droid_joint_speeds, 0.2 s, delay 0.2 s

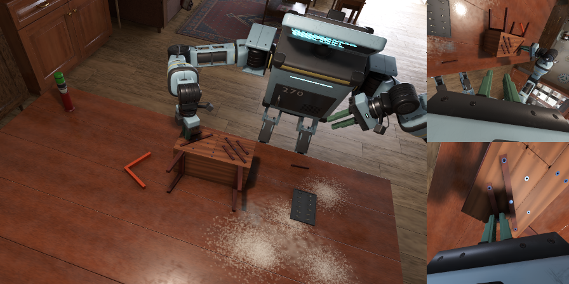R joints 101 69 -65 104 -94 100 -104, 479 -413 164, 0 -1 -100, 68 74 -1, 9. L joints 115 44 -53 113 -65 79 74, 433 84 378, 0 -70 -71, 0 -71 70, 24. Torso joints 382. Base. Camera 1270 -135 1019, -67 -14 -73, -30 95 9

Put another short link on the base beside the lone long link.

[0.00, 0.00, 0.00, 0.00, 0.00, 0.00, 0.00, 0.78, 0.00, 0.00, 0.00, 0.00, 0.00, 0.00, 0.00, 0.78, 0.000, 0.000, 0.000, 0.00]
